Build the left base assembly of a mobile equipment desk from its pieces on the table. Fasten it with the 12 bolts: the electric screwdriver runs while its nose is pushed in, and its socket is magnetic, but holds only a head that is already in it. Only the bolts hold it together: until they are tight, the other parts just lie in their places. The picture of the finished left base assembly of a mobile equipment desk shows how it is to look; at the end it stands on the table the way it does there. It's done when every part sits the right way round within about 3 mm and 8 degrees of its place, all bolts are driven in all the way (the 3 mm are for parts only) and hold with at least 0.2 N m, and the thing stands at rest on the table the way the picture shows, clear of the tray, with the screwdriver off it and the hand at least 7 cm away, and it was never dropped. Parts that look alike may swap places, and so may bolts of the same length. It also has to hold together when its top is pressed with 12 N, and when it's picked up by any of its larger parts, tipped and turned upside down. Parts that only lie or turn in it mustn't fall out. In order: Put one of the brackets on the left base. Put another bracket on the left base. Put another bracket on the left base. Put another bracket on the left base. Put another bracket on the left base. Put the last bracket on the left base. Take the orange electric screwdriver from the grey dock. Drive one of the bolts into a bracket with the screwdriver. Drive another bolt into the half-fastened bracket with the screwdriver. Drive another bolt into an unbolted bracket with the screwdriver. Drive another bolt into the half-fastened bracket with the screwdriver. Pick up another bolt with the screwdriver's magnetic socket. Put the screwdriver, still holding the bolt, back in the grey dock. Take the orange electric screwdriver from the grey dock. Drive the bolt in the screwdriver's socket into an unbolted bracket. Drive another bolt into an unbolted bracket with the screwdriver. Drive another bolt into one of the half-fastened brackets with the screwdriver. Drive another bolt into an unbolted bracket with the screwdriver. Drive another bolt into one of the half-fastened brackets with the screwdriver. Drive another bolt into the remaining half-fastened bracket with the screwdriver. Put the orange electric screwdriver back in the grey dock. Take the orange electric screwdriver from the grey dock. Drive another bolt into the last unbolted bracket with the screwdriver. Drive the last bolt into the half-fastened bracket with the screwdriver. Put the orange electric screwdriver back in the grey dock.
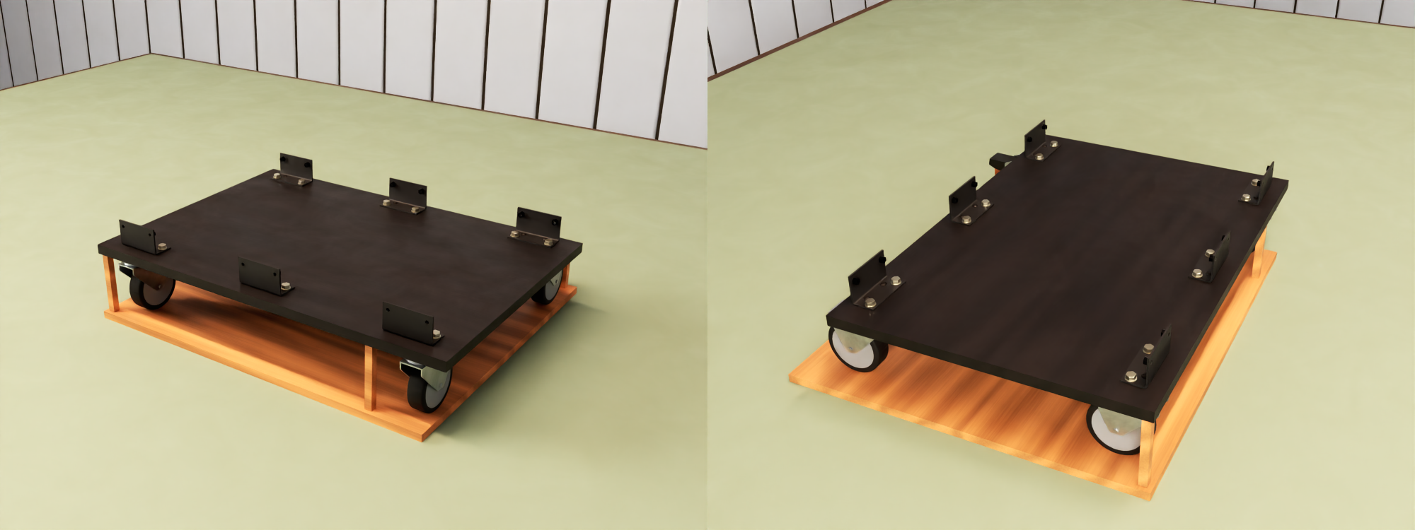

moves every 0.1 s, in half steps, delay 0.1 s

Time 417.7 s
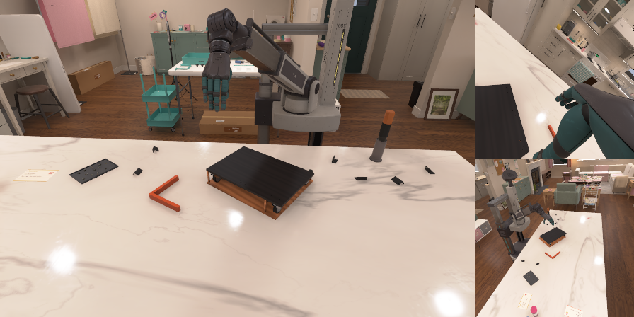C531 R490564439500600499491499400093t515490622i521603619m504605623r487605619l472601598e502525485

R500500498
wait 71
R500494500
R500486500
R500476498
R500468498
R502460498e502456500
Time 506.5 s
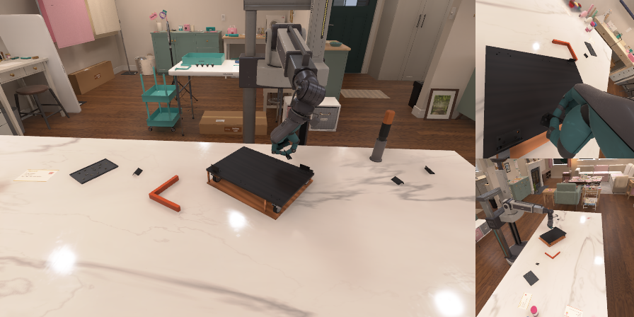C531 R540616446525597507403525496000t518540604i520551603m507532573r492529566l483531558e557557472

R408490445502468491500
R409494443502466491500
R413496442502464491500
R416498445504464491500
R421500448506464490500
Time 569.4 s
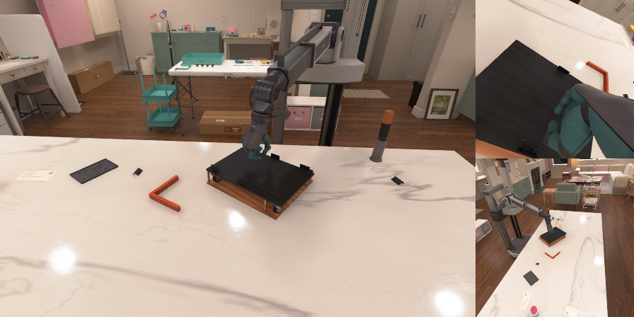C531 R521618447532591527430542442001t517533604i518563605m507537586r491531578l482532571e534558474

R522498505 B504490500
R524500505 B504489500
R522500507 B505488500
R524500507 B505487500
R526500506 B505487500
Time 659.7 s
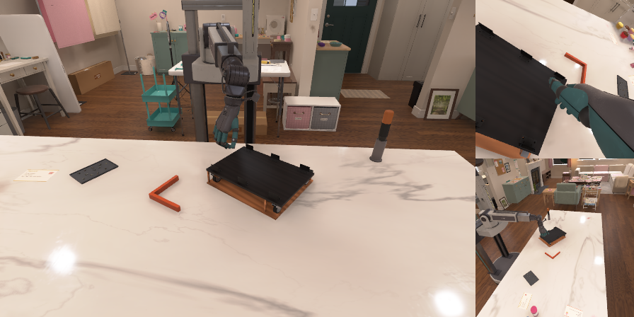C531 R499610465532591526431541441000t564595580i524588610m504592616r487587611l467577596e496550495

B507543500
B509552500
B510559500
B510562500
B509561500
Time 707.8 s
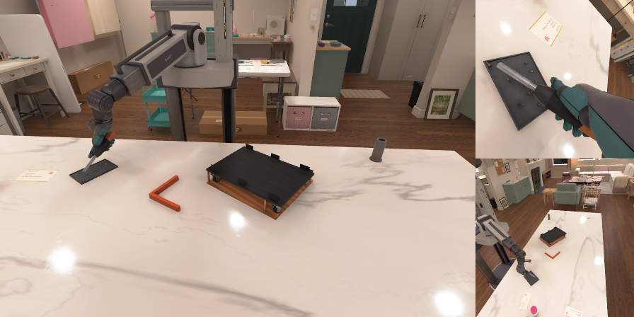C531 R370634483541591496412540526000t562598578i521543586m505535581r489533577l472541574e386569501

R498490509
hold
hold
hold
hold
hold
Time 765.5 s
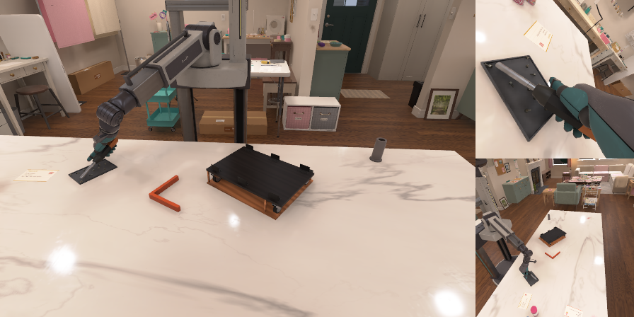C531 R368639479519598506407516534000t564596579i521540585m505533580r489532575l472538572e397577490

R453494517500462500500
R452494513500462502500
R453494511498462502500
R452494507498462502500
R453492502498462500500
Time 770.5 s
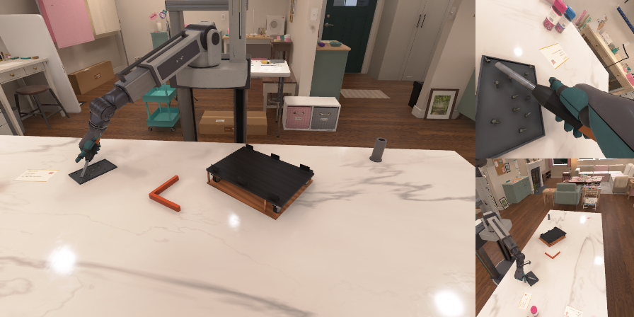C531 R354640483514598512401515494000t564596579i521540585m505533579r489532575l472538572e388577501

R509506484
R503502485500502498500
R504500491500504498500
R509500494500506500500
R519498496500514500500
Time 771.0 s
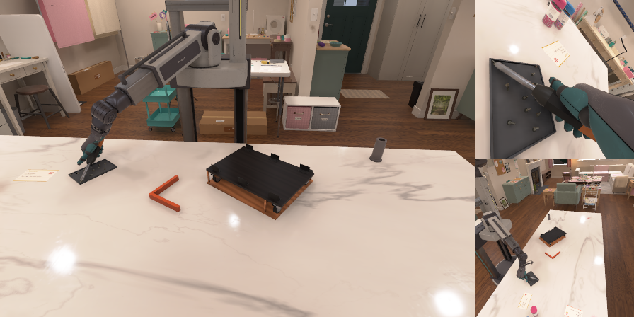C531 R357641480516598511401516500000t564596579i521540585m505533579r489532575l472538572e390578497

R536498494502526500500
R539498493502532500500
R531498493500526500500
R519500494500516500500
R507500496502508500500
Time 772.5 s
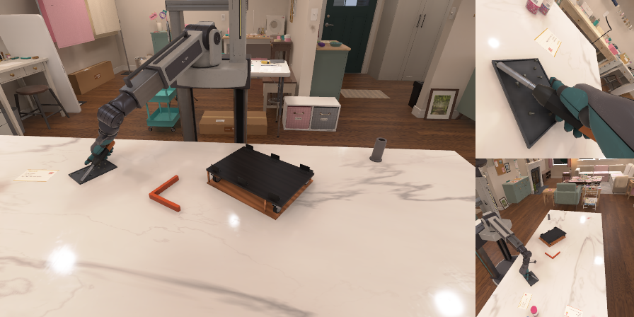C531 R366642477517598506404515525000t564597579i521540585m505533579r489532575l472538572e397579491

Rr500500494
R499500496
R500500498
R500502498
R498500500
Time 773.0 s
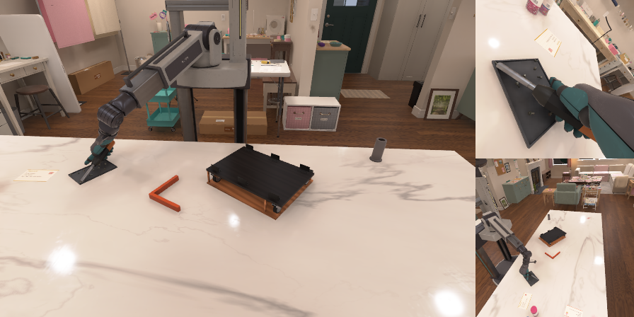C531 R367642477517598506404515524000t564597579i521540585m505533579r489532575l472538572e397579491

R498498502
R499496504
R500492508
R501484514
R504476519
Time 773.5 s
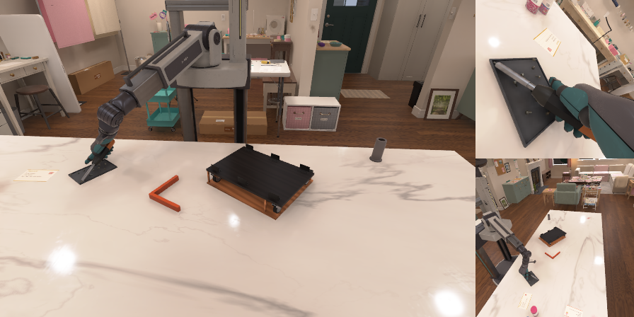C531 R366641479518598507404515524000t564596579i521540585m505533579r489532575l472538572e397578492

R508470525
R510468526
R507472521
R503482514
R502490508
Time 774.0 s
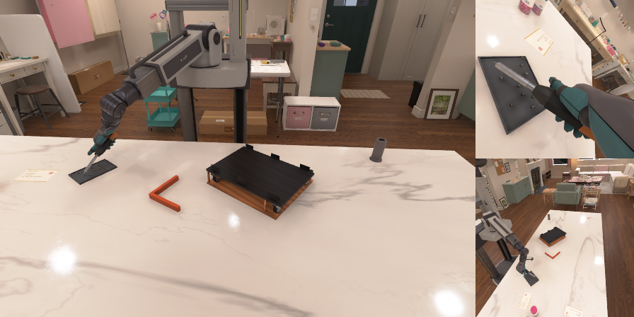C531 R368634485518598507404515524000t564596579i521540585m505533579r489532575l472538572e399572498

hold
hold
hold
hold
hold
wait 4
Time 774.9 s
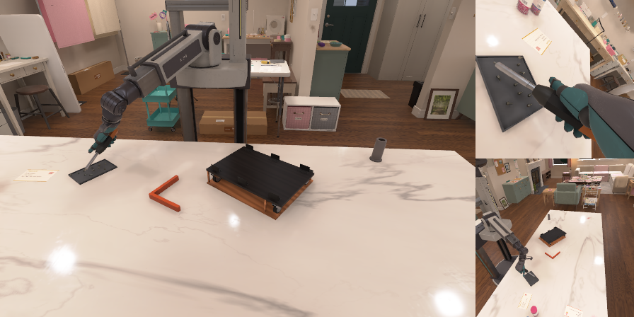C531 R368633486518598508404515524000t564596579i521540585m505533579r489532575l472538572e399571499

R500498498498500500500
hold
hold
hold
hold
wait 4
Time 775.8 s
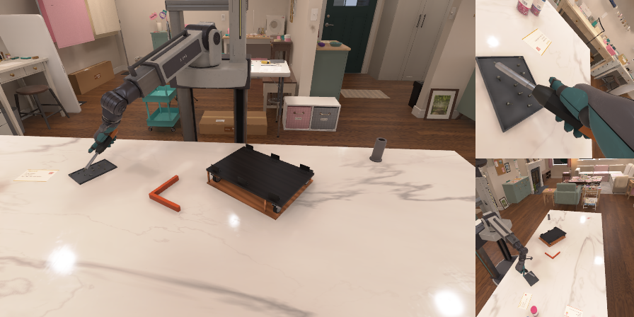C531 R368633486518598507404516524000t564596579i521540585m505533579r489532575l472538572e399571500

hold
hold
hold
hold
hold
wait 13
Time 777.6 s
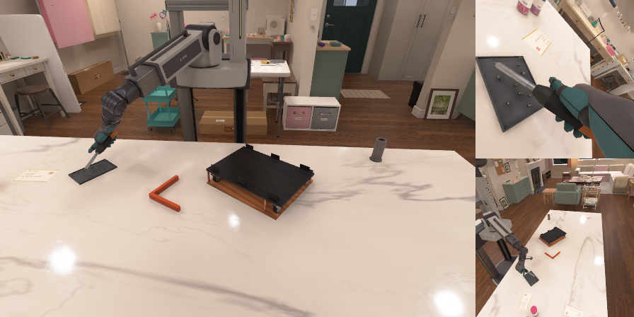C531 R368633486518598507404516524000t564596579i521540585m505533579r489532575l472538572e399571500

hold
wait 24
R502498500
R510494500
R516490498502498500500
R512486499504492501500
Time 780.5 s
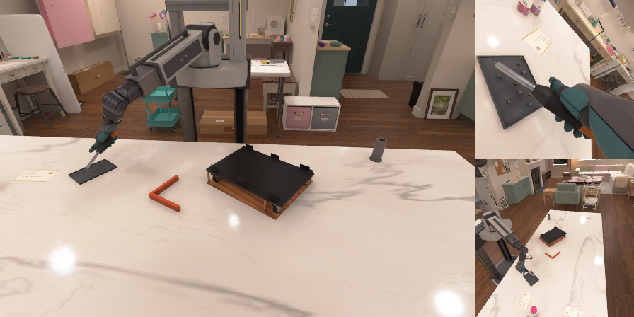C531 R370632486518598507404516524000t564596579i521540585m505533579r489532575l472538572e400571500

R504484499507486503500
R500482500509484504500
R500482500509482504500
R506476499512476506500
R513468493516470507500
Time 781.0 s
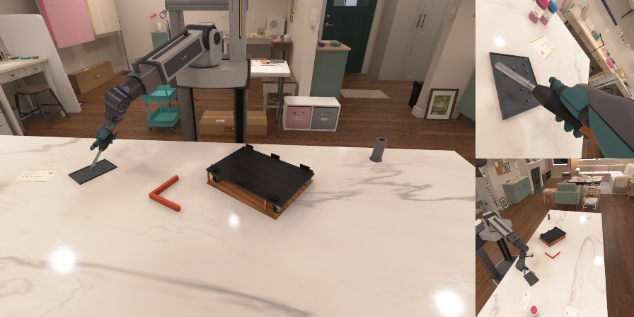C531 R371628487513598517401511510000t564596579i521540585m505533579r489532575l472538572e403568499

R520466489516466509500
R524466488516466509500
R529466485516468509500
R535464482516468509500
R544462478517468511500
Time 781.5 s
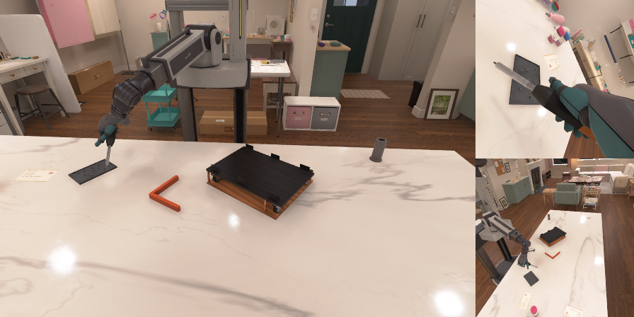C531 R378617484495593536403503478000t565596579i521540585m505533579r489532575l472538572e416562497

R551462474517468511500
R557464473517468511500
R563466471519470510500
R568464464519470510500
R571464459517470512500
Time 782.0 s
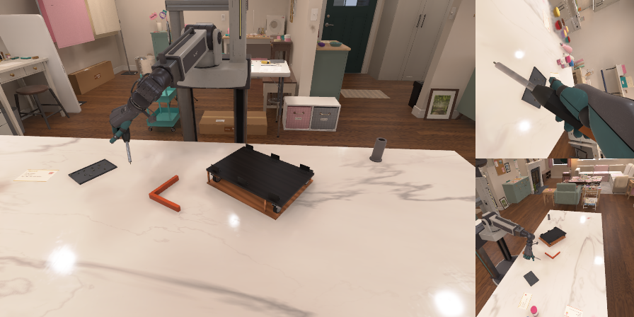C531 R392608478475585546412499453000t565596579i521540585m505533579r489532575l472538572e431559495

R575464460517470512500
R579464461517470512500
R581466461515470513500
R585468460518470514500
R587466458518470514500
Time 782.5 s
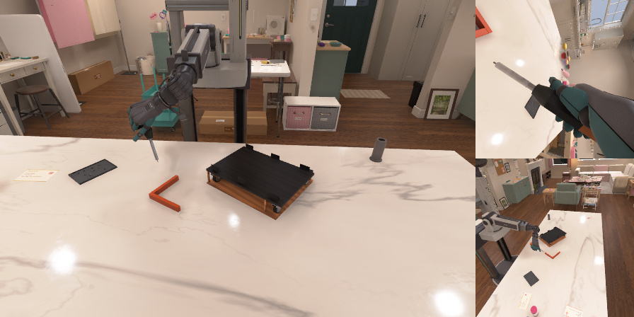C531 R415597466447570548432498427000t565596579i521540585m505533579r489532575l472538572e458555489

R589466457516472515500
R591472459516472517500
R593478460517472519500
R595480458517472519500
R593480458517472519500
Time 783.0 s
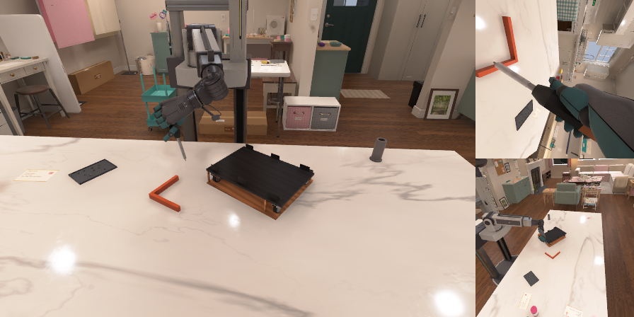C531 R437590456426554541451500413000t565596579i521540585m505533579r489532575l472538572e478555485

R583484460515474519500
R580488463515474521500
R574492467513474522500
R566496473513476520500
R552500484509484514500
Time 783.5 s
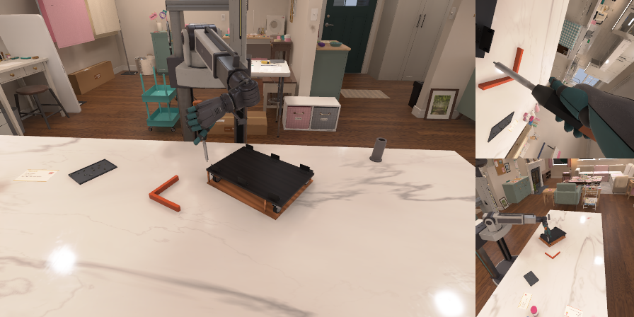C531 R460585446409531527474506404000t565596579i521540585m505533579r489532575l472538572e500559482

R536504494504492507500
R518504498
R506502499
hold
R498500498502500498500
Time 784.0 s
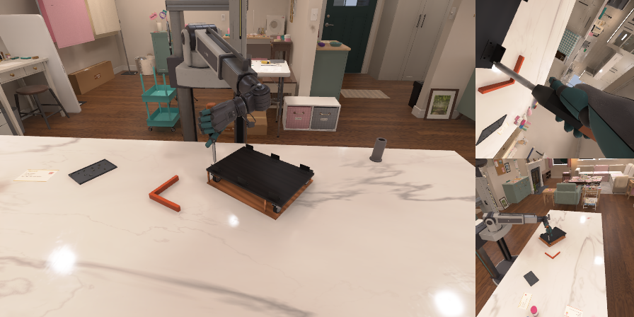C531 R467586444406525522479507403000t565596579i521540585m505533579r489532575l472538572e508563482

hold
hold
hold
hold
hold
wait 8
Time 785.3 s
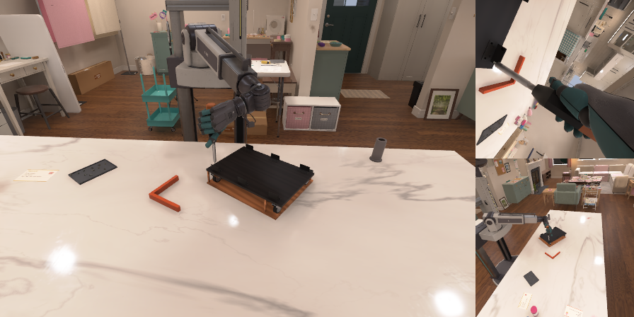C531 R467586444406525523479508403000t565596579i521540585m505533579r489532575l472538572e508562482

hold
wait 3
R496502499
R494506499
R494508499
R496508499
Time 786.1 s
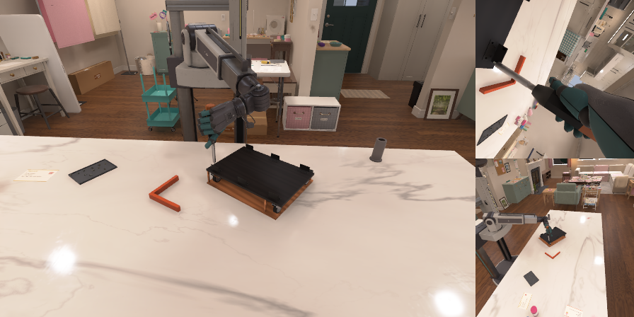C531 R466587444406525523479508403000t565596579i521540585m505533579r489532575l472538572e508563482

R496508499
R496508499
R496508499
R498508498
R498510500
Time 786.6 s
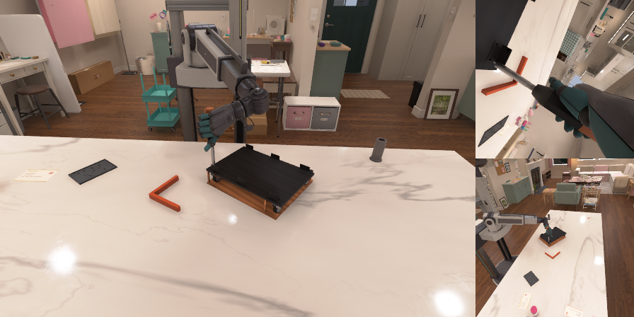C531 R466590444406525523479508403000t565596579i521540585m505533579r489532575l472538572e507565482

R497510503500498498500m500499493
R498506502
R502504502500500498500
R502504500
R495504497
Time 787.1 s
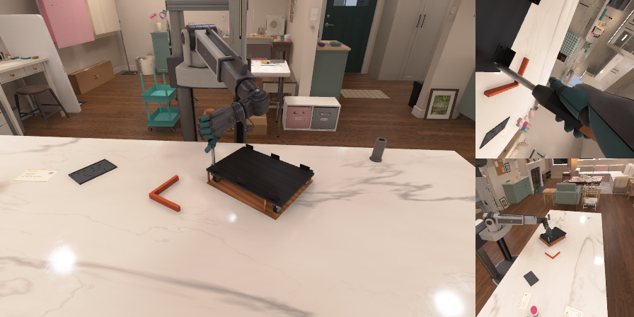C531 R466592444406526522479507402000t564596579i521540585m505533579r489532575l472538572e507567483

R488500494
R490498494
R497498495
R501498496
R504500499i500498494
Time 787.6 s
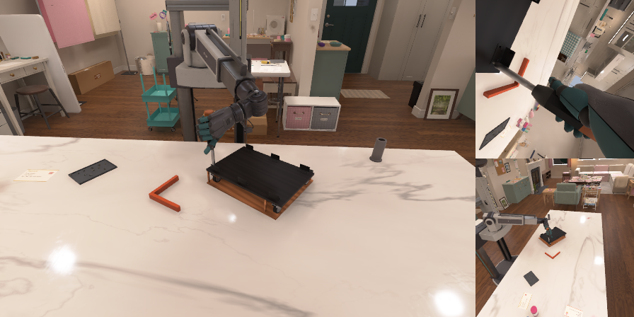C531 R465592443406526522479508402000t565596579i521540585m505533579r489532575l472538572e507567482

R505500503
R501500506
R495500507
R492498502
R489498496
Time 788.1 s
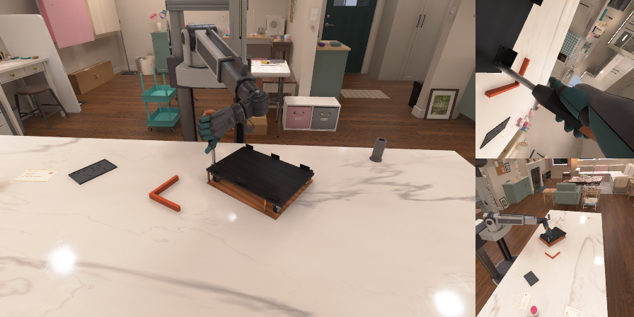C531 R466592445406526522479507402000t565596579i521540585m505533579r489532575l472538572e507567483

R490500494
R494500491
R498500492
R502500500
R503500505
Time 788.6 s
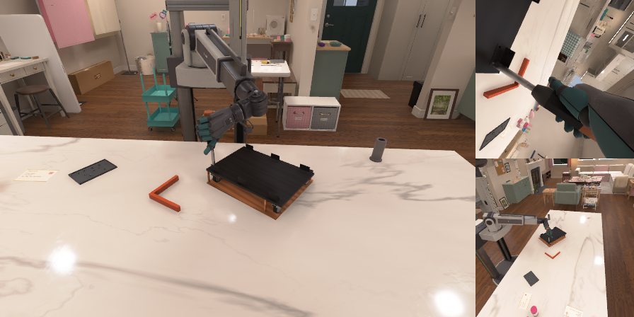C531 R465592443406527522479508402000t565596579i521540585m505533579r489532575l472538572e506567481

R504498507
R498498502
R493500497
R493502495
R495504497
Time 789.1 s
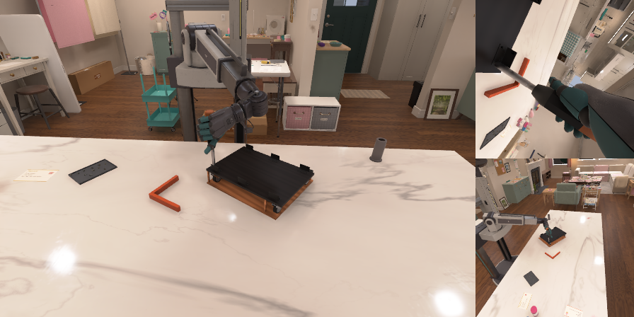C531 R465592444406526522479508402000t565596579i521540585m505533579r489532575l472538572e507567482

R498506498
R498508500
R498508500
R500508498
R500508498
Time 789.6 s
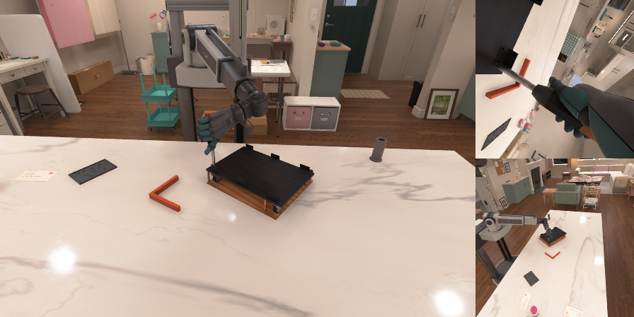C531 R465593444406527522479508402000t565596579i521540585m505533579r489532575l472538572e507567482

R500508500
R500508500
hold
hold
hold
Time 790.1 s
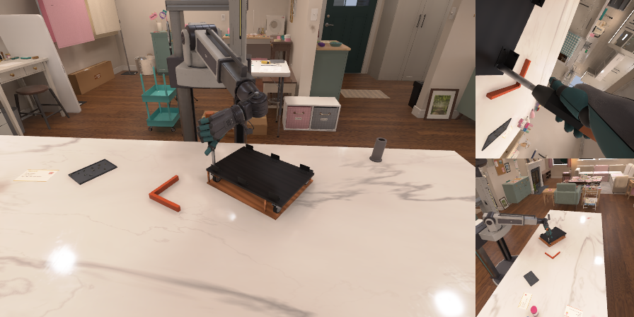C531 R466594444406527522479507402000t564596579i521540585m505533579r489532575l472538572e507568482

R498508498
hold
hold
hold
R500508498
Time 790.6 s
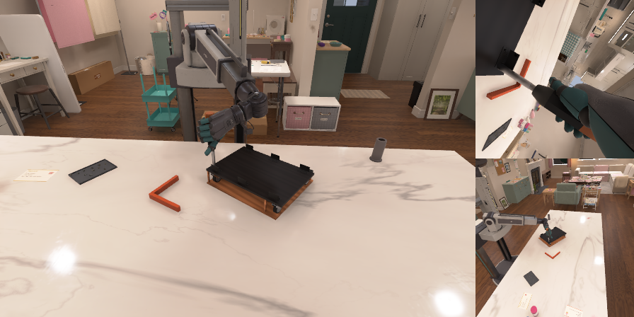C531 R466594444406527522479507402000t564596579i521540585m505533579r489532575l472538572e507568482

hold
hold
hold
hold
hold
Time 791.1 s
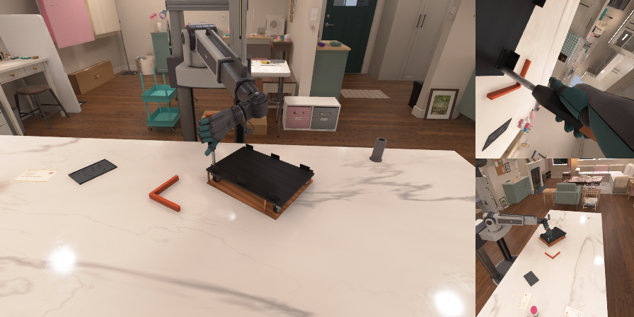C531 R466594444406527522479507402000t564596579i521540585m505533579r489532575l472538572e507568482

R499508496
hold
R500508498
hold
R498510500
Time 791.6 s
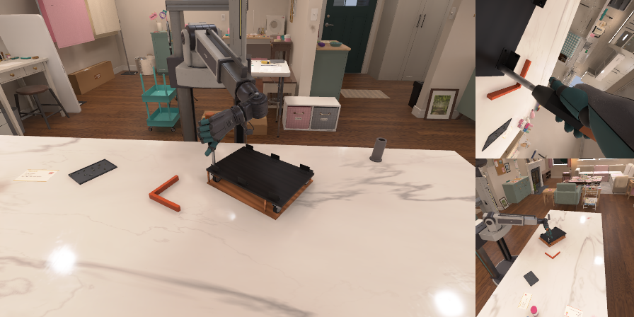C531 R466594444406527522479508402000t564596579i521540585m505533579r489532575l472538572e507569482

hold
R500500498500500500500
hold
Rr500499494
hold
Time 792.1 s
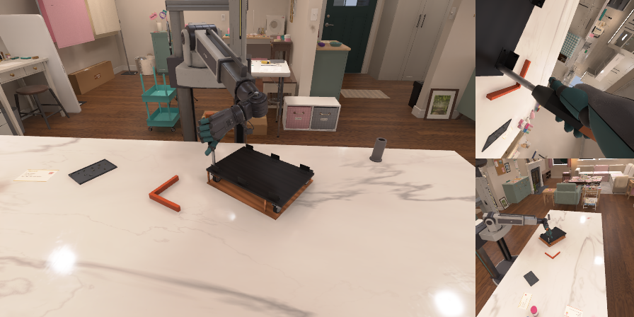C531 R466594444406528521480507402000t565596579i521540585m505533579r489532575l472538572e507568483

hold
hold
hold
hold
hold
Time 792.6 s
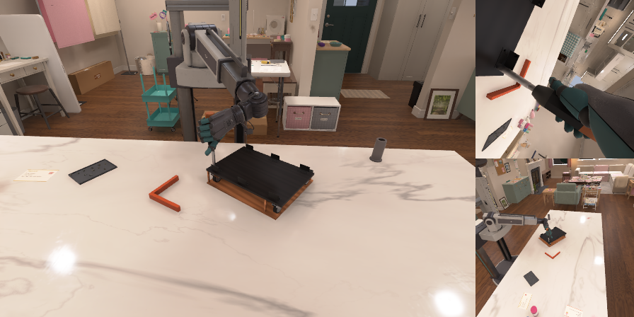C531 R466594444406527522479507402000t565596579i521540585m505533579r489531575l472538572e507568482

hold
hold
hold
hold
hold
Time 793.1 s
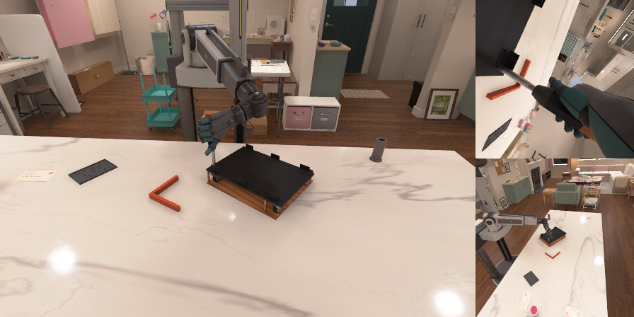C531 R466594444406527522479507402000t565596579i521540585m505533579r489531575l472538572e507568482

hold
hold
hold
hold
hold
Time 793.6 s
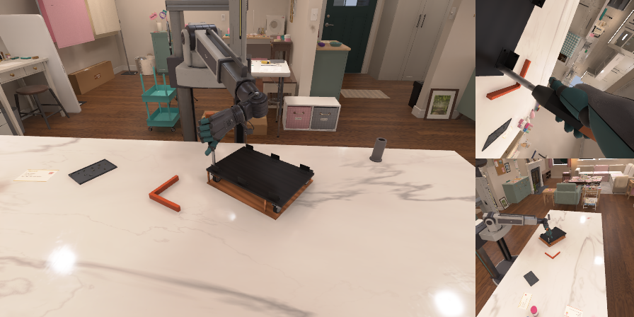C531 R466594444406527522479507402000t565596579i521540585m505533579r489531575l472538572e507568482

hold
hold
hold
hold
hold
